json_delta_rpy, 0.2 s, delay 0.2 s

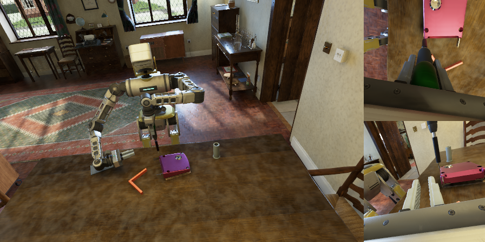R 388 -153 124, -28 96 1, 96 28 -1, 17. L 391 10 273, 0 0 -100, 100 -8 0, 34. Base. Camera 1372 162 987, -82 2 -57, 10 99 -11

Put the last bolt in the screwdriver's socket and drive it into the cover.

{"left": {"position": {"x": 0.8, "y": 3.4, "z": -9.7}, "grip": 0.22}}
